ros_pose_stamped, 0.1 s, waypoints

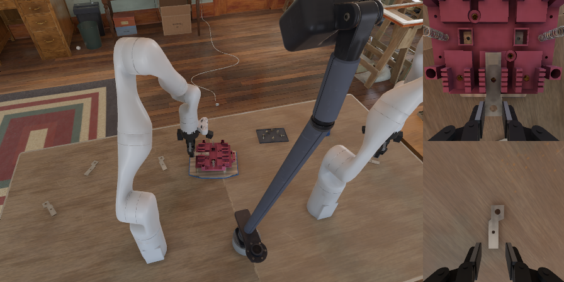R 217 -689 77, -2 -3 -100, 78 -63 0, 34. L 420 110 86, 0 0 -100, -97 24 0, 23. Camera -408 223 989, 68 -17 -71, -25 -97 -1
right_pose: {position: {x: 0.2173, y: -0.6891, z: 0.0770}, orientation: {x: 0.902, y: 0.432, z: -0.016, w: 0.008}}
right_gripper: {position: 0.0337}
left_pose: {position: {x: 0.4204, y: 0.1104, z: 0.0863}, orientation: {x: 0.615, y: -0.788, z: -0.001, w: 0.002}}
left_gripper: {position: 0.0235}

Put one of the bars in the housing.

right_pose: {position: {x: 0.2174, y: -0.6890, z: 0.0769}, orientation: {x: 0.900, y: 0.436, z: -0.015, w: 0.006}}
left_pose: {position: {x: 0.4206, y: 0.1103, z: 0.0869}, orientation: {x: 0.616, y: -0.788, z: 0.005, w: -0.002}}
left_gripper: {position: 0.0346}
